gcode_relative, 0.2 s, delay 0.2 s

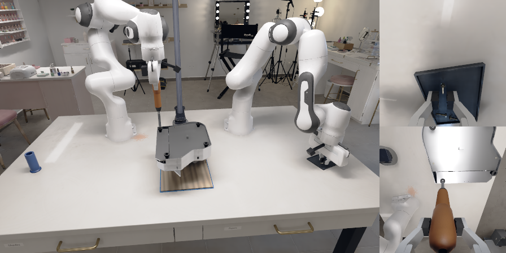R 331 -103 391, 0 1 -100, 100 0 0, 35. L 437 667 23, 0 0 -100, -98 -19 0, 11. Camera 1289 -27 695, -88 6 -47, 7 100 -2

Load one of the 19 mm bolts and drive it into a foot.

T1 G91 G1 X0.0 Y0.0 Z-0.6 A0.0 B0.0 C0.0 S24.8
T2 G91 G1 X0.1 Y0.1 Z-2.0
